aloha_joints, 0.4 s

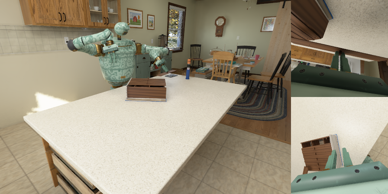R joints 122 59 -86 117 -127 113 61, 512 -265 1056, 37 0 -93, -60 -77 -24, 20. L joints 98 48 -89 118 75 -106 -57, 596 237 934, 67 21 -71, -30 95 0, 7. Torso joints 229. Base. Camera 1722 -826 1240, -76 55 -35, 59 81 0
[1.711, 0.835, -1.555, 2.059, 1.303, -1.856, -1.000, 0.06, 2.136, 1.028, -1.495, 2.044, -2.224, 1.978, 1.063, 0.18, 0.229, 0.000, 0.000, 0.000]

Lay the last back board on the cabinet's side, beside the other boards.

[1.697, 0.643, -1.514, 1.892, 1.224, -1.602, -1.354, 0.00, 2.138, 1.028, -1.494, 2.043, -2.223, 1.980, 1.062, 0.18, 0.229, 0.000, 0.000, 0.000]
